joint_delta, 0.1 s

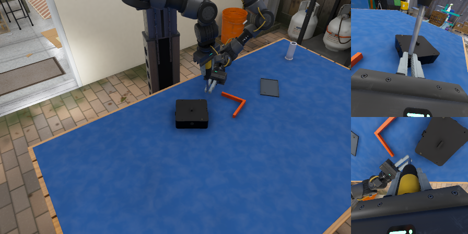R joints 93 -2 -111 86 -60 14 -20, 466 43 229, -16 16 -97, 32 -92 -21, 36. L joints 32 35 -109 95 47 -7 -138, 434 74 84, 69 -69 -23, -71 -71 0, 10. Torso joints 853. Base. Camera 1326 -392 873, -68 22 -70, 33 94 -2

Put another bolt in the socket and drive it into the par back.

R501500501500499502500464 L499501500501501500499500 B500500500
